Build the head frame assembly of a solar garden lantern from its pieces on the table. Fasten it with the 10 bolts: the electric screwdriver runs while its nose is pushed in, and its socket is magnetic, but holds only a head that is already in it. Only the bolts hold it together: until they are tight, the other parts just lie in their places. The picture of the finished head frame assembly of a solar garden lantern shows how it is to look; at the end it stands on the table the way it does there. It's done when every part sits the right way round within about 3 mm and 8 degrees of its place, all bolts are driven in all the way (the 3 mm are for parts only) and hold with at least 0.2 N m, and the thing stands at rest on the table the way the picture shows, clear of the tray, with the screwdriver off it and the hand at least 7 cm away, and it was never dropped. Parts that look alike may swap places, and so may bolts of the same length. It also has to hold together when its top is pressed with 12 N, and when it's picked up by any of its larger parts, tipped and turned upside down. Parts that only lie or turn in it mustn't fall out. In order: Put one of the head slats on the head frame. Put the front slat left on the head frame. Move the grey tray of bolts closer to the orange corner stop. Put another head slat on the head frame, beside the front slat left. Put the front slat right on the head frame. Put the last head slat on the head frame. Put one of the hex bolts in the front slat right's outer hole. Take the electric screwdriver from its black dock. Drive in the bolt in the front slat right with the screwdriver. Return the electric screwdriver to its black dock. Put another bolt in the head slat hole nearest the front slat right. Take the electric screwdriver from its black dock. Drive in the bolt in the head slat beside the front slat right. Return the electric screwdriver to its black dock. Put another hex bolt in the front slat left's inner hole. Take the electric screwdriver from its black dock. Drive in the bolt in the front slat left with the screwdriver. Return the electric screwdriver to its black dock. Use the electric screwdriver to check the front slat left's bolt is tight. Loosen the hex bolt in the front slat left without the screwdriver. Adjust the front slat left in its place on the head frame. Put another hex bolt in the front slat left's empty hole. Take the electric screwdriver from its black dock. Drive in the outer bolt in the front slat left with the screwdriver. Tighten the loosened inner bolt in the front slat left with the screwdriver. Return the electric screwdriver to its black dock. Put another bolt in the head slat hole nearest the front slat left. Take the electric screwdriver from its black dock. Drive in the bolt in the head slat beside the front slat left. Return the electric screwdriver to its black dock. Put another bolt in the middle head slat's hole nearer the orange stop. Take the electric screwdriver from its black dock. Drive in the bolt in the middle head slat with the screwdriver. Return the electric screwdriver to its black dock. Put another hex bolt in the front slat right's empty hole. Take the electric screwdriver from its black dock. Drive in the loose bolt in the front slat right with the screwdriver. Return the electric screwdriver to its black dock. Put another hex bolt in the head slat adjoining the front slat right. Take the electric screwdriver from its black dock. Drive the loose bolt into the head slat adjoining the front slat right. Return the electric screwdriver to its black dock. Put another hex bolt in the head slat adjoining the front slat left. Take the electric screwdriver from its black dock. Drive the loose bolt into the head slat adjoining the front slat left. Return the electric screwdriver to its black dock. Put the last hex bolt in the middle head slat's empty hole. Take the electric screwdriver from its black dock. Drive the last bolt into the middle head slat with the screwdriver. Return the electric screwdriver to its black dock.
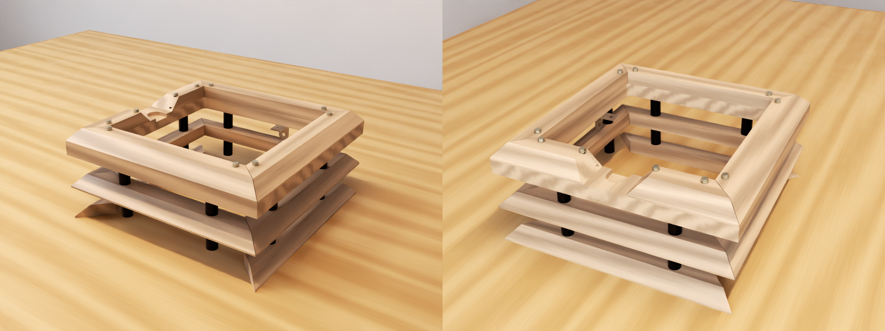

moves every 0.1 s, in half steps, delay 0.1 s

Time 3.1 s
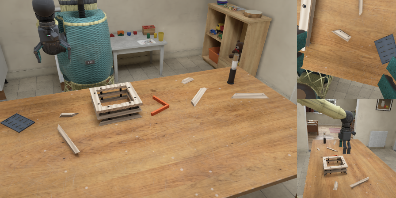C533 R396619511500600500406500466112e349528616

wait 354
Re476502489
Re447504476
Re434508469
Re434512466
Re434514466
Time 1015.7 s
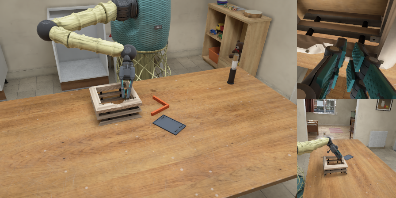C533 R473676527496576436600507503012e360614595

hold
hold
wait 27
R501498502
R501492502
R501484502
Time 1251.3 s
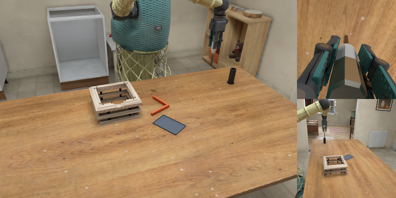C533 R598635609501600500536500407031e487542576

R399498464500510500500e398496482
R401496464501512502500
R399496464501512502500e394500490
R399496464501512502500
R397498465500512503500e391506498
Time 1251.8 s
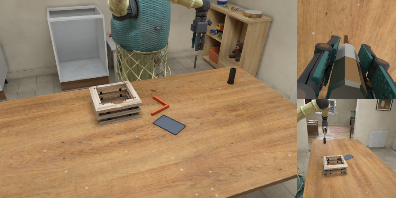C533 R571635599501600500526500403031e459541572

R398498467498512501500
R398498467500512500500e389512505
R398494467501512502500
R397494468501510502500e387520517
R398494469500510503500
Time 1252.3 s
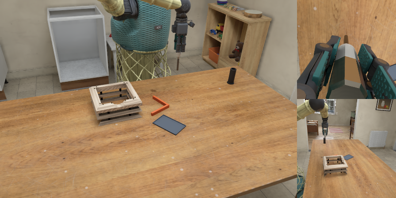C533 R543634590501600500515500401031e428543573

R397494468500512503500e386530525
R398496469498512501500
R400500468500512500500
R400500468501512502500e394544537
R398498467500512503500
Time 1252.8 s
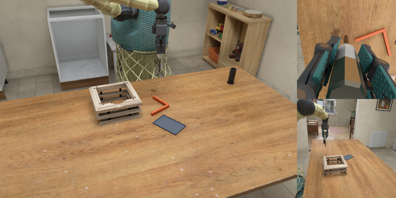C533 R516634582502600500505500400031e397552581

R397498465500512503500
R394498465500512503500e398564549
R397498465500512503500
R398498467500512500500
R398494467500512500500
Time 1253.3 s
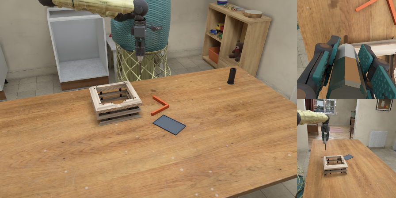C533 R485634572501600500493501400031e364572597

R395496469500512503500
R395498469500512503500
R397500468500512503500
R400498468500512503500
R402496468500512503500
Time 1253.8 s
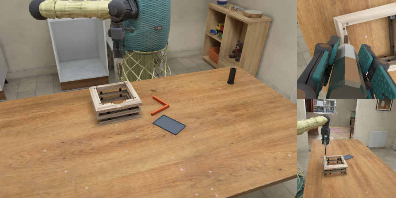C533 R460634564502600500483501401031e349591610

R408496472500510503500
R415494474500510503500
R425496474500508503500
R437500476501508502500
R453510484
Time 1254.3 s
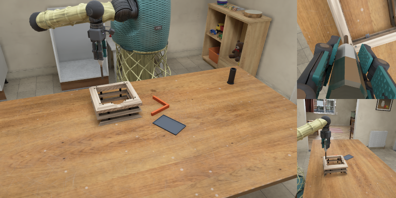C533 R436634557502600500474501404031e340610622

R470522488498504501500
R484524493
R495518497
R502508499
R503502500
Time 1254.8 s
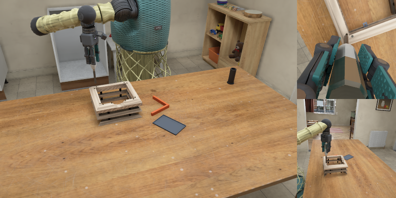C533 R428639554502600500471501404031e338617626

hold
hold
hold
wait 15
R504498502
R506502501
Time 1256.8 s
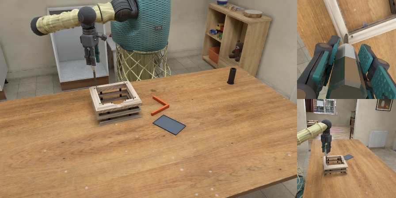C533 R429640554501600500471501404031e338617626

R506506501
R506506501
R506504501
R504502499
R503502500
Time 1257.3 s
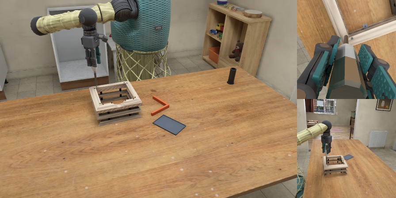C533 R430642554501600500471501404031e339616626

hold
R501502502
hold
R502504499
R500508500
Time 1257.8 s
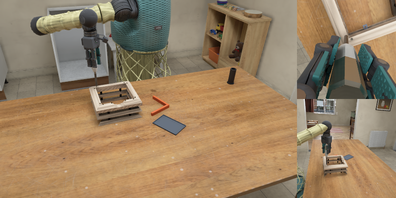C533 R430642554501600500471500404031e339616626

R500508500
R501508502
R501508502
R501510502
R500510503
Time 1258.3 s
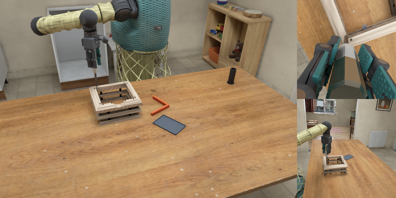C533 R430643553501600499471499404031e338617626

hold
hold
hold
hold
R500506500
